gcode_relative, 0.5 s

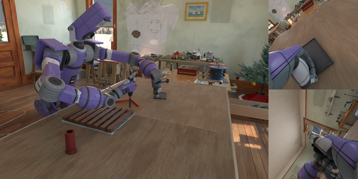R 489 22 981, -24 90 36, 97 19 15, 0, tips 67 95 80, 21 35 77, 5 29 62, -11 27 57. L 564 328 760, 1 -6 -100, 24 -97 6, 0, tips 17 -39 106, 19 -54 108, 6 -43 74, -10 -40 66. Base. Camera 970 -969 1237, -40 87 -29, 90 43 2

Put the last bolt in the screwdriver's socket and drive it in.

T1 G91 G1 X0.9 Y-0.4 Z-2.4 A-0.1 B-0.1 C-1.3 S0.0
T2 G91 G1 X0.0 Y0.0 Z0.0 A0.0 B0.0 C0.0 S0.3
T2 M100 (thumb) 0.9 -4.6 -3.0
T2 M100 (index) 0.7 5.0 -3.2
T2 M100 (middle) 0.0 0.0 -3.1
T2 M100 (ring) 0.0 0.0 -3.1
